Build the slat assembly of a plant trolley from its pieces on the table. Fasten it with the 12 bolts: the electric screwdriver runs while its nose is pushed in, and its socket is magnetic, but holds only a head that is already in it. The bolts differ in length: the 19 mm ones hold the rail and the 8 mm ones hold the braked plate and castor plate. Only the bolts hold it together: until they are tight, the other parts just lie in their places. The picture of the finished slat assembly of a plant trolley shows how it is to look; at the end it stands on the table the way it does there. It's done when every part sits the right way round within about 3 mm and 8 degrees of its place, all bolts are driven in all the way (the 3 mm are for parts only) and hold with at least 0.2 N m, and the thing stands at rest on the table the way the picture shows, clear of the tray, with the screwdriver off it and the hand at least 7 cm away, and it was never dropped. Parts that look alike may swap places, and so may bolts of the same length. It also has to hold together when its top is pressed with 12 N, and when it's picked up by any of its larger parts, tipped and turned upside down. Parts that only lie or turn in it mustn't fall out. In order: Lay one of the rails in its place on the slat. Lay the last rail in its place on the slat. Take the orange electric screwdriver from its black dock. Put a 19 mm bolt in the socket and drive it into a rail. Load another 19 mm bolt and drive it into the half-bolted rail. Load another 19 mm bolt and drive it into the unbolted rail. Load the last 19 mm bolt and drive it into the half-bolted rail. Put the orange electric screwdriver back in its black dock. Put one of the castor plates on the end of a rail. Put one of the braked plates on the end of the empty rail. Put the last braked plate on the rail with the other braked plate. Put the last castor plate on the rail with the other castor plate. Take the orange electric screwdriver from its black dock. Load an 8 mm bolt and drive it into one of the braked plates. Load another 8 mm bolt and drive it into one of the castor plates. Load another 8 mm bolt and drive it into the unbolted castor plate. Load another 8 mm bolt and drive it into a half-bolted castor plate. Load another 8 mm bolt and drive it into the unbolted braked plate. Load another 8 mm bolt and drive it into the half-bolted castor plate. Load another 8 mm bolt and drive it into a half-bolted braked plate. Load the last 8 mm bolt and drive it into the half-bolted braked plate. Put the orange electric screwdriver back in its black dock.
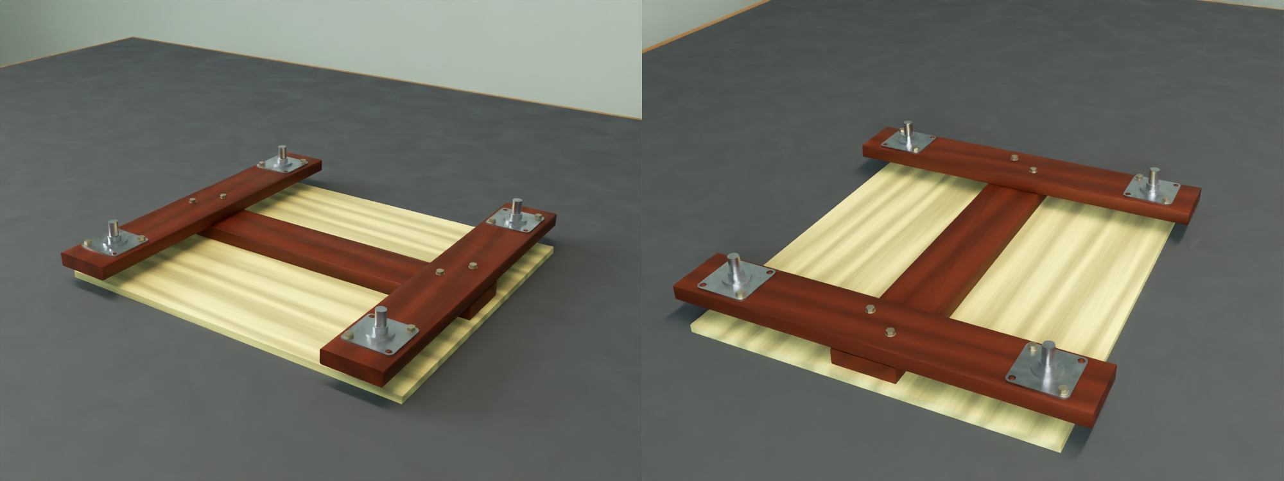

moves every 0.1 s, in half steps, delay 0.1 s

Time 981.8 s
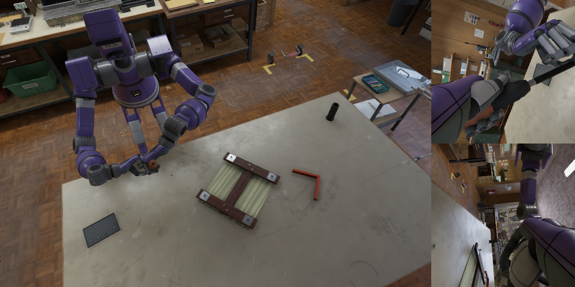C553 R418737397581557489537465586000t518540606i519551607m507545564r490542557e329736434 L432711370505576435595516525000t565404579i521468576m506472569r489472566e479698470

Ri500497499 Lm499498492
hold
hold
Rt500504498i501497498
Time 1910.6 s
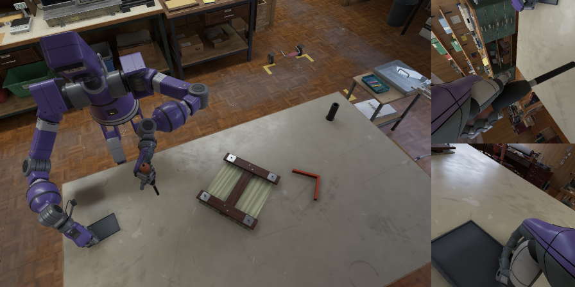C553 R354781336512598514573501432000t518542605i520553606m507545563r490543555e284735403 L438702358566533432573492568000t565404579i521470571m505475564r489475557e473690462

R506500508
R507502510
R508502507
R505498506
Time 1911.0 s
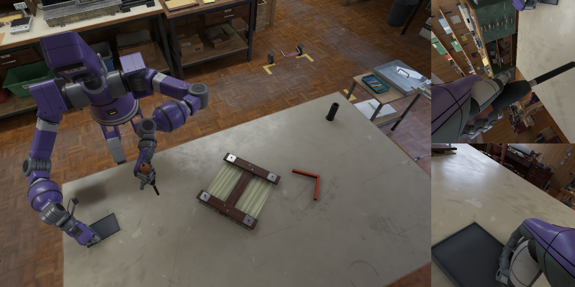C553 R355781338512598514573501432000t518542605i520553606m507545563r490543555e284735404 L438702358566533432573492568000t565404579i521470571m505475564r489475557e473690462

R505490504
R501484502
R499484498
R497488499500502500500t500504498i500496499r500500501
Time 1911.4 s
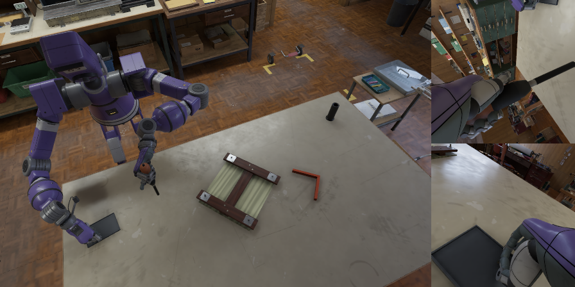C553 R356779338512598514573500432000t518542605i520553606m507545563r490543555e284735404 L438702358566533432573492568000t565404579i521470571m505475564r489475557e473690462

R497492499500506500500t500499500i500501500m500499504r500499504
R496494500498510501500t500495501i499505501m500498508r500499505e489496501
R493494499498518501500t500491503i499509502m500499509r500497507
R493492499499524503500t500493501m500500507r500498507
